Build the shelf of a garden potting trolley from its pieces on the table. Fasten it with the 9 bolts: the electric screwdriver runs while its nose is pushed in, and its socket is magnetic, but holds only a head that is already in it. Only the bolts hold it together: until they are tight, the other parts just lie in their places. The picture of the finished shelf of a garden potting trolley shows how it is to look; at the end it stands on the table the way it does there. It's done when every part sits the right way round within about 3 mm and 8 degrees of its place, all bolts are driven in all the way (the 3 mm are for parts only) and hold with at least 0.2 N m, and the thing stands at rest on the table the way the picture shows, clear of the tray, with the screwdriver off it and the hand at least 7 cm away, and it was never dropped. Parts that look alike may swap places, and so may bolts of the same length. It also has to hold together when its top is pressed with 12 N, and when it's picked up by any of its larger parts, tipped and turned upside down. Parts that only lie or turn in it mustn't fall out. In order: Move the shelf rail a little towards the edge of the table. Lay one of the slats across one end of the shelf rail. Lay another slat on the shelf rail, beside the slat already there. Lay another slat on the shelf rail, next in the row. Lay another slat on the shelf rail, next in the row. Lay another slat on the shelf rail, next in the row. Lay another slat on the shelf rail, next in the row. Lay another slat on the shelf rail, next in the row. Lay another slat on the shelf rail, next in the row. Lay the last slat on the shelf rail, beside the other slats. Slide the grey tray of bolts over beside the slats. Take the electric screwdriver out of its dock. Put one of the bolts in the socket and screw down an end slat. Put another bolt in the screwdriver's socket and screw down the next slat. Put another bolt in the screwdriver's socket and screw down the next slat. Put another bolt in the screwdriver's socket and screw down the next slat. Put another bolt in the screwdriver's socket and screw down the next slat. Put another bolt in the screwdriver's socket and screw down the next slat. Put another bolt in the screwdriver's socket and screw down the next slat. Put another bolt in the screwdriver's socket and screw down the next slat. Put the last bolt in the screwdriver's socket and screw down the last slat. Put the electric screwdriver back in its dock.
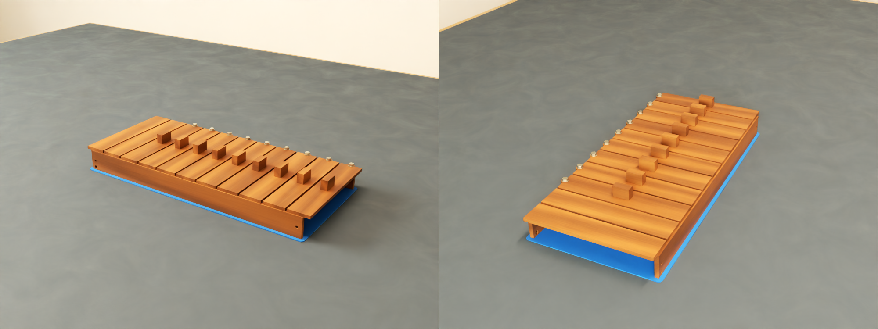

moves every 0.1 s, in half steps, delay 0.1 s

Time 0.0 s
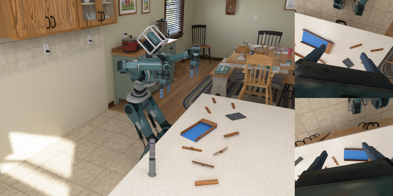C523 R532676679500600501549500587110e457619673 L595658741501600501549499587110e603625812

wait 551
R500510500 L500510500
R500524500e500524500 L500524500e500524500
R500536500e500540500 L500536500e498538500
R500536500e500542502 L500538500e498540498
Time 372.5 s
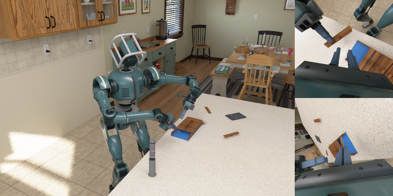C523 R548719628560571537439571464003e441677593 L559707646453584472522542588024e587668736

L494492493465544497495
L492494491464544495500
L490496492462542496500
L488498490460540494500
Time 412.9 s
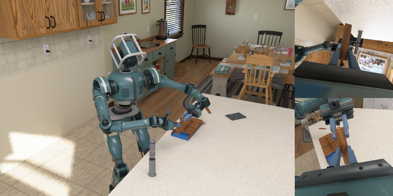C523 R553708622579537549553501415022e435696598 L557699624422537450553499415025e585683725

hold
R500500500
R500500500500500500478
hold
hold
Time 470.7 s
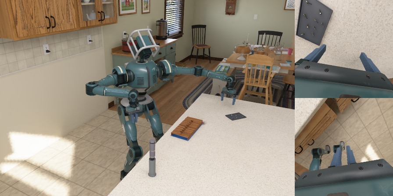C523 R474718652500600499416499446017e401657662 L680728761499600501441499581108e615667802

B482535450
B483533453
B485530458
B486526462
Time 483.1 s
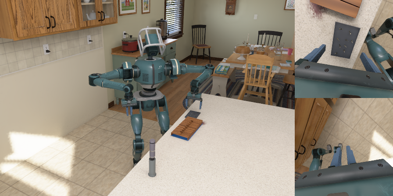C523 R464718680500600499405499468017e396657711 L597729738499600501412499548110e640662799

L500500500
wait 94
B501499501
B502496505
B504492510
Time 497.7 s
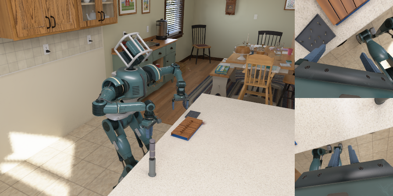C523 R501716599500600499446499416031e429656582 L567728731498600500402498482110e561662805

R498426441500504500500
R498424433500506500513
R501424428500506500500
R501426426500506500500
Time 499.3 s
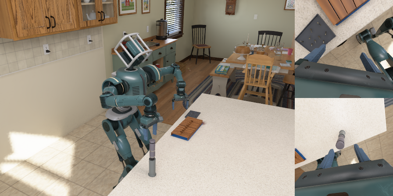C523 R502683543500600500434500425063e441645583 L567728731498600500402498482110e561663805

R500500500500500500495
hold
hold
R500500500500500500504
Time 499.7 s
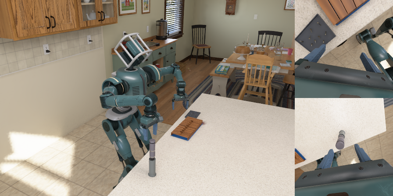C523 R502683543500600499434500425066e441645583 L567728731498600500402498482110e561663805

hold
hold
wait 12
R500502500
R503506503
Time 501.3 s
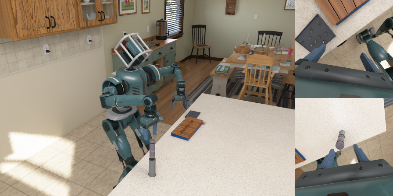C523 R502683543500600499434500425060e441645583 L567728731498600500402498482110e561663805

R507514505
R512526510
R515538513
R510550510
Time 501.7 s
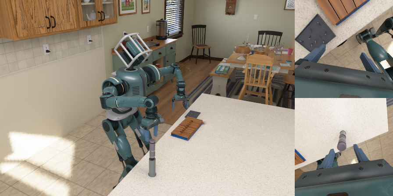C523 R504687545500600499434500425060e442646583 L567728731498600500402498482110e561663805

R505556503
R502560500
R502558500
R500548500
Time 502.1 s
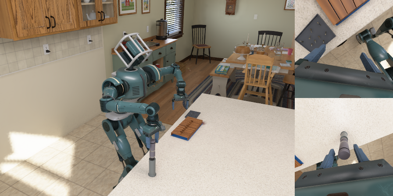C523 R505699546500600500434500425060e441651583 L567728731498600500402498482110e561663805

R498534500
R498522500
R500512502
R500506502
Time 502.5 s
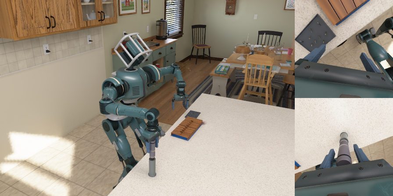C523 R505705546500600500434500425060e440654582 L567728731498600500402498482110e561663805

R500502500
hold
R500500500500500500460
R500500500500500500460
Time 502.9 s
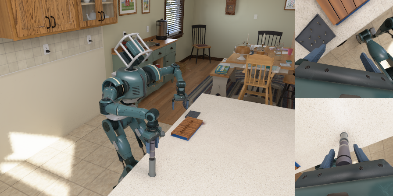C523 R505706546500600499434500425060e440654582 L567728731498600500402498482110e561663805

R500500500500500500460
R500500500500500500460
R500500500500500500460
hold
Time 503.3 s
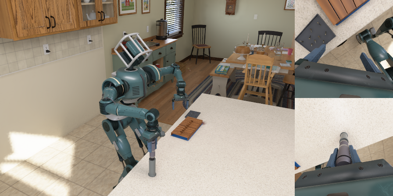C523 R505706546500600499434500425033e440654582 L567728731498600500402498482110e561663805

hold
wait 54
R500496500 L500500498500500500497
R500488500 L500502492500498500507
R500472502 L503502485500494500490
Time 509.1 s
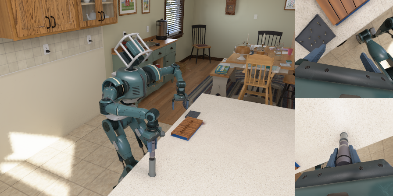C523 R505706546500600499434499425033e440654582 L567728731498600500402498482107e561663805

R500448502 L504502472500488500492
R502430502 L506504460500482500483
R502422500 L507506447500476500500
R502420500 L509508439500474500482
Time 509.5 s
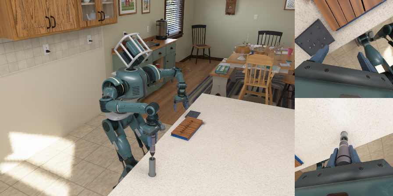C523 R505695546500600500434500425033e440651583 L568729724498600500404498472086e565669800

R500422500e513462505 L511508434500472500500
R501424504 L511508434500472500482
R506426511 L513504436500472498500
R518436527 L513504434500472498482
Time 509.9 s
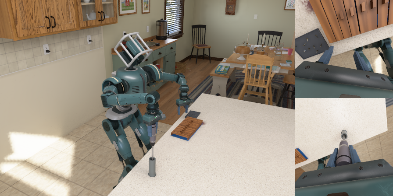C523 R505679546500600500434500425033e443644584 L571731710498600500412498453060e572680787

R536462556 L512504432500472500500
R549486577 L512508432500472500482
R558500588 L512508432500472500500
R560500591 L511506434500472500482
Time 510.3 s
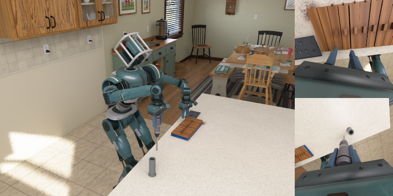C523 R513672559500600499434499425033e446640585 L574732696498600500423499436033e576688772

R560500589 L511504434500472498500
R557500586 L509504439500472498487
R555502586e539490512 L509502447498476498500
R554504589500502500500 L508502459498482500500
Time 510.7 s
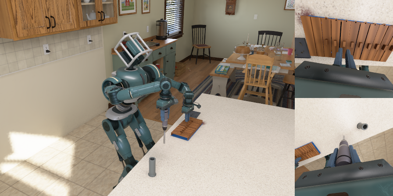C523 R525673577500600499434500425033e453640586 L576733683499600500438499422011e577692758

R556502588 L506502472500488500500
R560502588 L504500483500492500500
R560502588 L500500492
R558500588 L500500498500500500503
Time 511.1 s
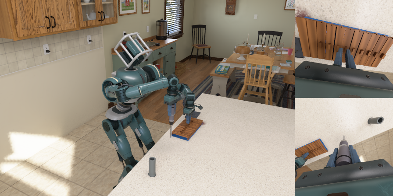C523 R537674596500600499433499426033e464638590 L577733677498600500445499417011e577693751

R556500588
R555502586
R557504586 L500500500500500498495
R559502586
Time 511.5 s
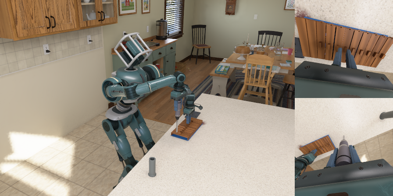C523 R549675614500600499433499426033e476637597 L577733677499600500444499417014e577693751

R559502586 L500500500498500500500
R559500586
R556500582
R551500575
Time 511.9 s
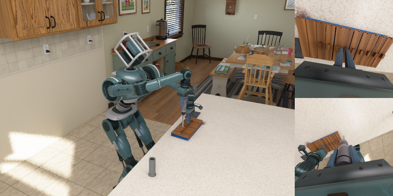C523 R561675632500600499433499426033e490636608 L577733677499600499444498417008e577693751

R536502556
R522500534
R509498514
hold
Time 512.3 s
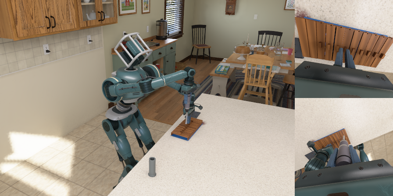C523 R567676643500600499433499426033e498636619 L577733677499600499444498417008e577693751

R500498500
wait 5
B500502502
B499508506
B499516512
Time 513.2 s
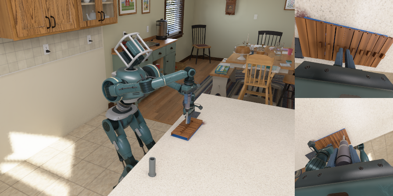C523 R568676643500600499433500426033e499636619 L577733677499600499444499417008e577693752

L500500502500500500500 B498523517
B498528521
B497532523
R500498502500502500500 B497534525
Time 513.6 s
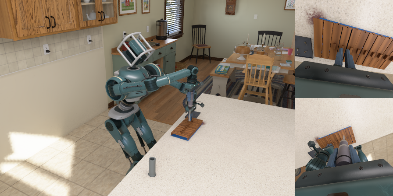C523 R575676655500600499437500423033e507636628 L584733690499600499448499414008e580693764

R500498502 L500500502 B497534525
B498532524
B498528521
B498523517
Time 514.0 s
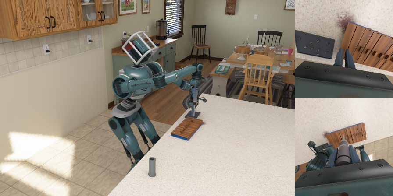C523 R587676676500600499442499419033e521636644 L593733711499600499455499411008e584693784

B498516513
B499509507
hold
hold
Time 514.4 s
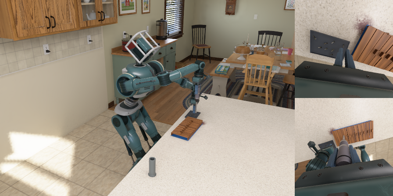C523 R593676687500600499445499417033e528636652 L597733722499600499458498409008e585693795

hold
hold
hold
hold
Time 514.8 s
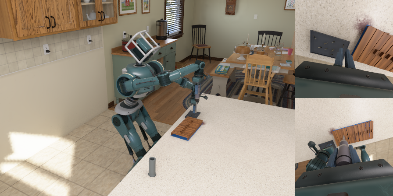C523 R592676687500600499445500417033e528636652 L597733722499600499458499409008e585693795

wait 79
L498506500
L497514503
L495526503500498500500
L493534504
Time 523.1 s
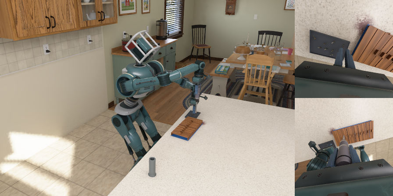C523 R592676687500600499445500417033e528636652 L596735722499600499458499409008e585694795

L491542504500498500500
L489544504500498500500
L493534504500498500500
L495524503500498500500
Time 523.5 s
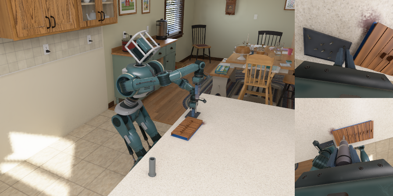C523 R592676687500600499445500417033e528636652 L595743723499600499459499409008e583697797

L498514502
L500508502
hold
hold
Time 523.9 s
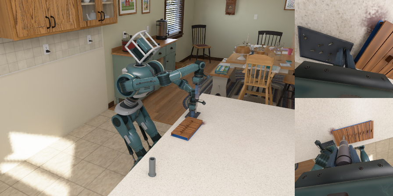C523 R592676687500600499445500417033e528636652 L594746723499600499460499408008e582698798

L500500500500500500492
hold
hold
hold
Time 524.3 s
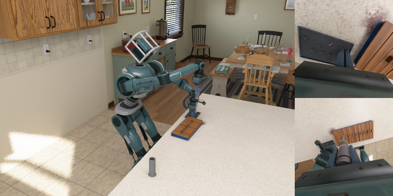C523 R592676687500600499445500417033e528636652 L594746723499600499460499408002e582698798

hold
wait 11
L498498500
R498498500 L498488500
L500474498498502500500
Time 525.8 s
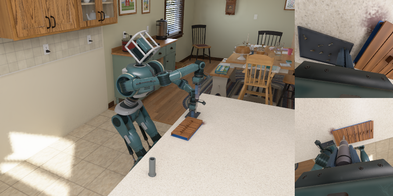C523 R592676687500600499445500417033e528636652 L594746723499600499460499408002e582698798

R496498501 L500452492493510504500
R495498503 L501440485483522508500
R495498503 L503444475470538513500
R495496503 L501458465458552513500
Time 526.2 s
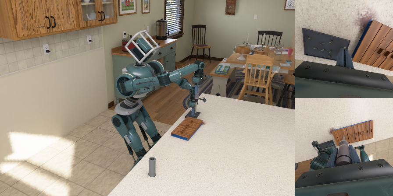C523 R592676687500600499445500417033e528636652 L594738722496600494454493412002e583695798

R494496501 L500472461451556510500
R492498502 L500480461448556507500
L500484463447554503500
R496498501 L500486463443552500500
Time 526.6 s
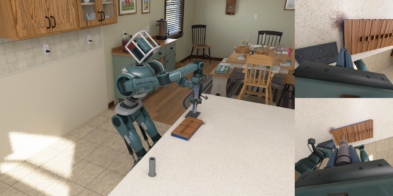C523 R591676687500600499445500417033e527636651 L594731715481592466426464443002e582695803

L500490461438550495500
L500490461434550489500
L500488461431546484500
L502488463431540482500
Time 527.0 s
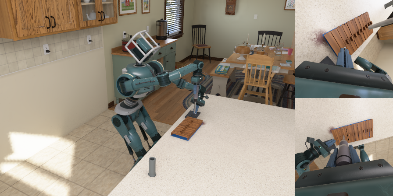C523 R590676687500600499445500417033e527636650 L594728707466572439412453493002e578700806

L503490467437532481500
L502490469443526481500
L500488469447520481500
L496488470449516480500
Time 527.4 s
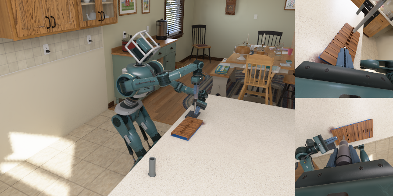C523 R590676687500600499445500417033e527636650 L595726700457545421410471533002e573708802

L492490465451512482500
L490492461458510484500
L485494460475506489500
L483496467
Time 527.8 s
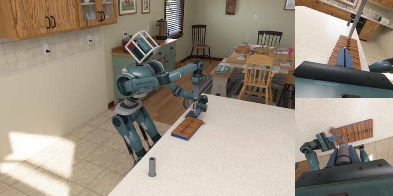C523 R590676687500600499445500417033e527636650 L594724693454522414412497547002e568715795

L487498476
L493498485
hold
L500500498
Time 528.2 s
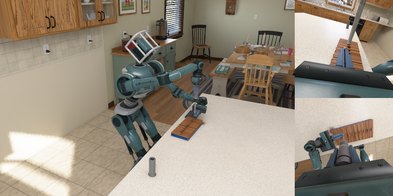C523 R590676687500600499445500417033e527636650 L592724687453520414412501548002e568716791

hold
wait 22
R502500500
R505504497
R507510496
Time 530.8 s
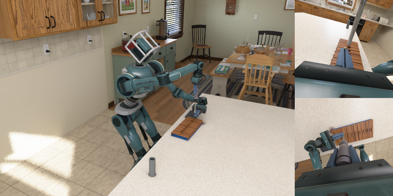C523 R590676687500600499445500417033e527636650 L592724687453520414412501548002e568716791

R507514496
R505514497 L500498500
R504508499
R502502500
